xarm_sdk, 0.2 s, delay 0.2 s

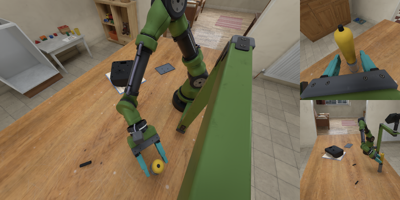R 11 408 138, -74 42 -53, 50 87 0, 60. Camera 16 436 537, 29 -51 -81, -87 -49 0
arm.set_servo_cartesian([10.8, 408.1, 137.6, 179.9, -57.9, 150.3])
arm.set_gripper_position(543)

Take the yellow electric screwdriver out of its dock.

arm.set_servo_cartesian([8.2, 409.6, 136.7, 179.9, -57.9, 150.3])
